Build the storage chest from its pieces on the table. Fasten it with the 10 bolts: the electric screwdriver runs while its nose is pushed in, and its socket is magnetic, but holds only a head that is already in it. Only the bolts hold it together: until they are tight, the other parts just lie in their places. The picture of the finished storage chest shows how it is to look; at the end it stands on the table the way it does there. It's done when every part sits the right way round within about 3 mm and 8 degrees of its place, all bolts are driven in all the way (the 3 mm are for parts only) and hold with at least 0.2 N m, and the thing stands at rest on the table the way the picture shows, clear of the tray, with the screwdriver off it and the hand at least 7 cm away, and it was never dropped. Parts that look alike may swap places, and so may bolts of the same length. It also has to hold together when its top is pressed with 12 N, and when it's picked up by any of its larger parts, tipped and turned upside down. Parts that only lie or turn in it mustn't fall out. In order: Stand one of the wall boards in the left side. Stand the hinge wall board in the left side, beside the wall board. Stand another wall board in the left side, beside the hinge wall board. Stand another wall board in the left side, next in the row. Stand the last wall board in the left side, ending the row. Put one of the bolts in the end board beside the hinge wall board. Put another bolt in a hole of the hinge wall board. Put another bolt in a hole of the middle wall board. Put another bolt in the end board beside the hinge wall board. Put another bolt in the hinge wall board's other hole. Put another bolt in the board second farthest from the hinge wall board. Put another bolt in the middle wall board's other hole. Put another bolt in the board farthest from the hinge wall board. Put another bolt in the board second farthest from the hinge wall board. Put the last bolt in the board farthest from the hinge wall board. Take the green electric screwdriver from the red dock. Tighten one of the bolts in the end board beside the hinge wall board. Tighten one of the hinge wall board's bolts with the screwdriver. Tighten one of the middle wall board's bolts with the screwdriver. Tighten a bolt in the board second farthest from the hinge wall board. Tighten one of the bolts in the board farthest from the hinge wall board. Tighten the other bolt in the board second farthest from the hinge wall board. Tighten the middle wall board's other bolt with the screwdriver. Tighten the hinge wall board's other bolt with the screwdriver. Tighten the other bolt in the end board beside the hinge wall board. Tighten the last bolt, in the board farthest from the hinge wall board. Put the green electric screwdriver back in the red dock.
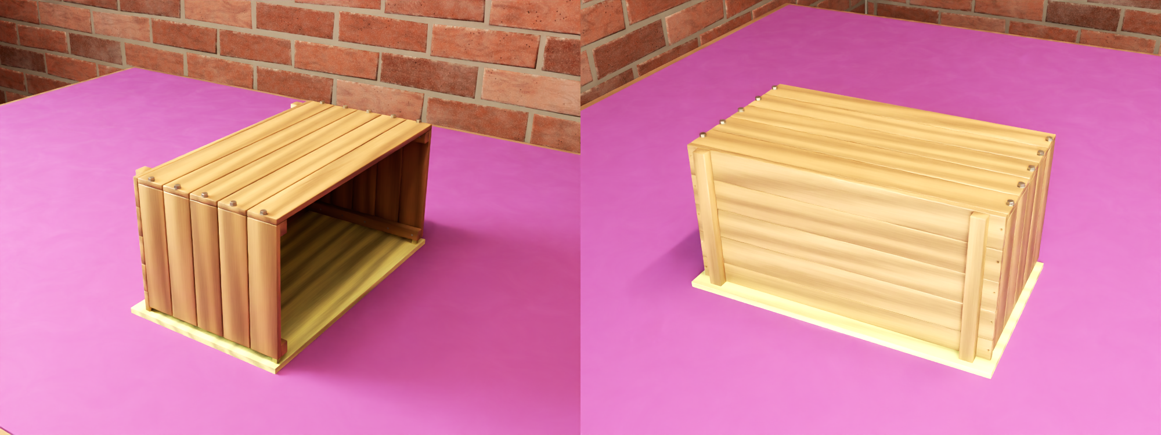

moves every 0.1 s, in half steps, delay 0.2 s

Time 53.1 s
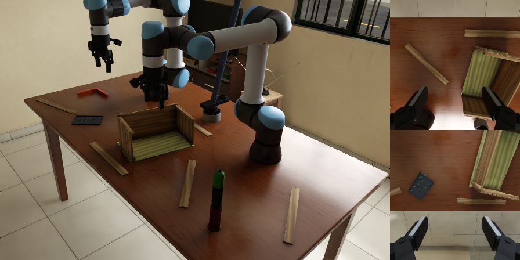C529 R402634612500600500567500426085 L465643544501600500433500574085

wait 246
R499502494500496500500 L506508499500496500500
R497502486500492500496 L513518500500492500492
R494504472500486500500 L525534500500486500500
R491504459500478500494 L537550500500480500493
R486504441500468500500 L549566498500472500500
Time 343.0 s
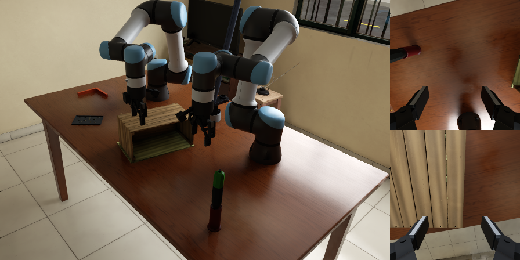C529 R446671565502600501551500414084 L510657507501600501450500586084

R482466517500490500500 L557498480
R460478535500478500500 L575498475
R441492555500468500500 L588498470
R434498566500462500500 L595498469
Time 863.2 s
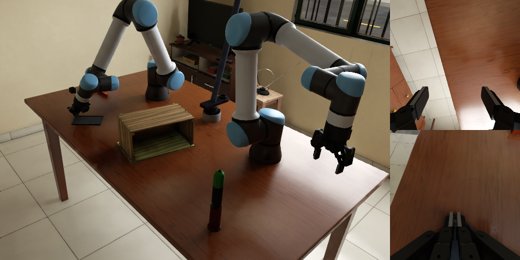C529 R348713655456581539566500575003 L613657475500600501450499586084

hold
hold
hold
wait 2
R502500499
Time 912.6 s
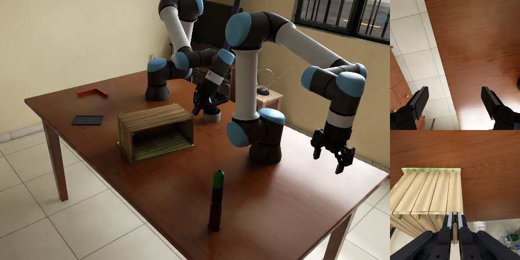C529 R506676599456586475551501414006 L613657475500600501450499586084

hold
R502502504499500498500
hold
R501500502
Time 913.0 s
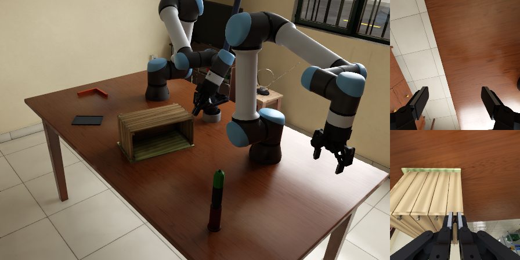C529 R506676599456586475551501414006 L613657475500600501450499586084

R500502500
hold
hold
R502500499
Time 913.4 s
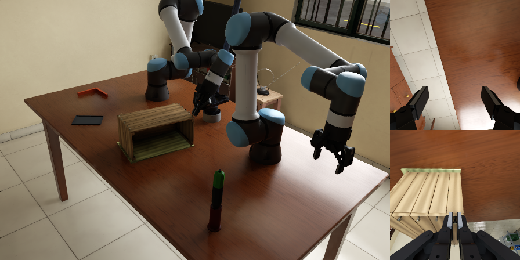C529 R506677599456586474551500414006 L613657475500600501450499586084

R502502499
hold
hold
hold
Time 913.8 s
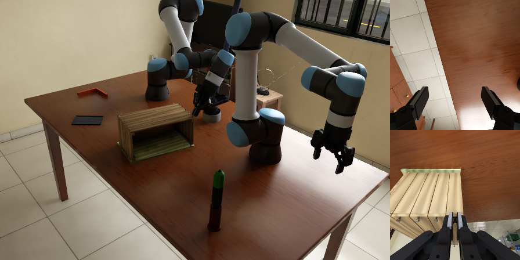C529 R506677599456586474551500414006 L613657475500600501450499586084

hold
hold
hold
hold
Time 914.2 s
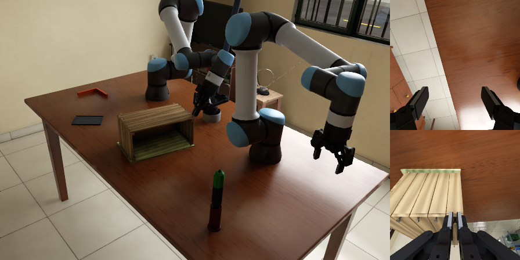C529 R506677599456586474551500414006 L613657475500600501450499586084

hold
hold
hold
hold
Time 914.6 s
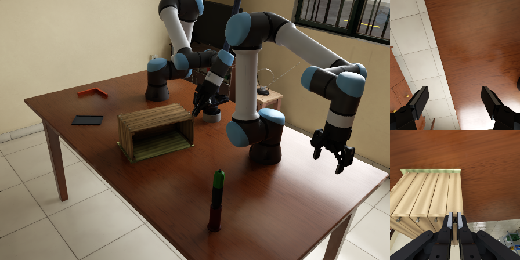C529 R506677599456586474551500414006 L613657475500600501450499586084

hold
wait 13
R500502500
hold
R500502500
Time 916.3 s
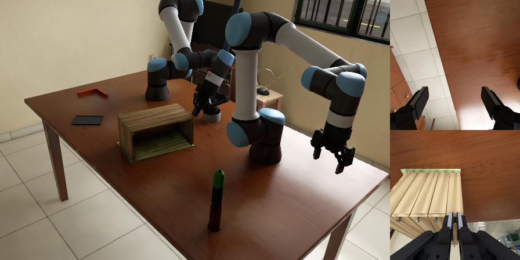C529 R506677599456586474551500414006 L613657475500600501450499586084

R500502500
R500504500
hold
R500502500
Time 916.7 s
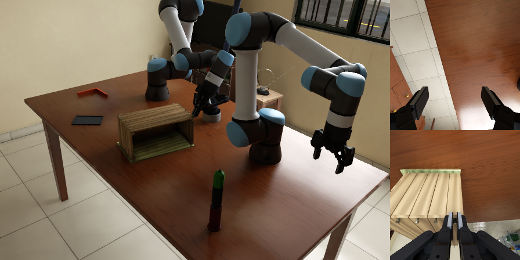C529 R506678599456586474551500414006 L613657475500600501450499586084

hold
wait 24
R500502500500500500514
R500502500500500500508
hold
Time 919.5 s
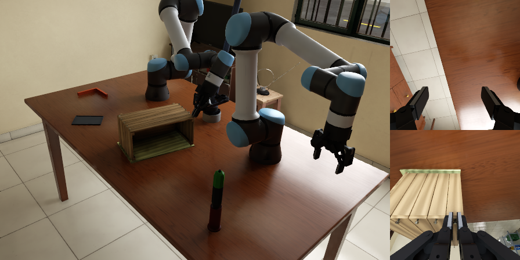C529 R506678599456586474551500414006 L613657475500600501450499586084

R500500500
hold
hold
hold
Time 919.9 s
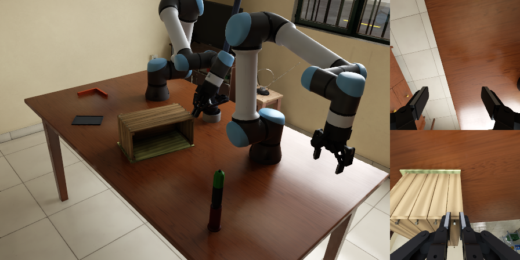C529 R506678599456586474551500414014 L613657475500600501450499586084

hold
hold
hold
hold
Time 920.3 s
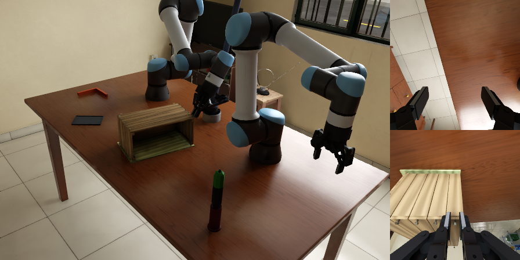C529 R506678599456586474551500414014 L613657475500600501450499586084

hold
hold
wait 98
R500492500 L496498500500502500500
R500480500 L488498500500506500500
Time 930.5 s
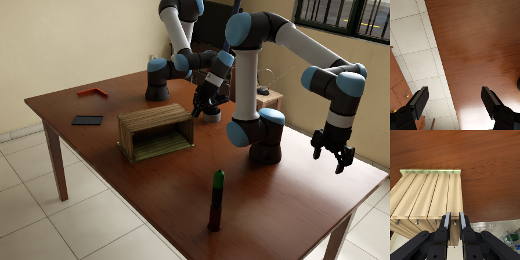C529 R506678599456586474551500414014 L613657475500600501450499586084

R498466501499502498500 L476496497500514500500
R495460503499504494500 L463494495500520500500
R484468504497512486500 L449490494500528500500
R473482505495520478500 L436490492500534500495
